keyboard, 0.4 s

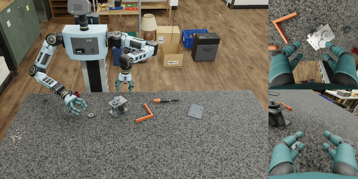R -362 1047 1062, 74 43 -51, -50 -16 -85, 51, tips 19 -34 131, 19 34 131, -19 34 131, -19 -34 131. L -73 945 1155, -9 99 -6, -99 -9 -7, 60, tips 19 38 131, 19 -38 131, -19 -37 131, -19 38 131. Base. Camera 1146, 0 63 77, 100 0 0

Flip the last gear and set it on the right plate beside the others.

R> d36 f38 w24 i5 q5 l3
